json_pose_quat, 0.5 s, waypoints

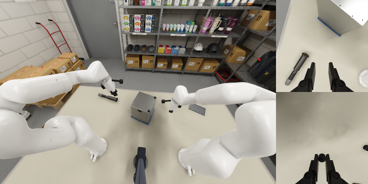R 412 -246 836, 0 0 -100, 96 -27 0, 16. L 416 260 1010, 8 -24 -97, -95 -32 0, 30. Camera -81 9 1568, 68 8 -73, 11 -99 0
{"right": {"position": [0.412, -0.246, 0.836], "rotation": [0.000, -0.798, -0.603, 0.000], "gripper": 0.016}, "left": {"position": [0.416, 0.260, 1.010], "rotation": [0.075, 0.806, -0.577, 0.106], "gripper": 0.030}}

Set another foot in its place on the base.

{"right": {"position": [0.416, -0.232, 0.875], "rotation": [0.066, -0.788, -0.610, -0.053], "gripper": 0.009}, "left": {"position": [0.421, 0.243, 1.036], "rotation": [0.156, 0.778, -0.584, 0.168], "gripper": 0.026}}
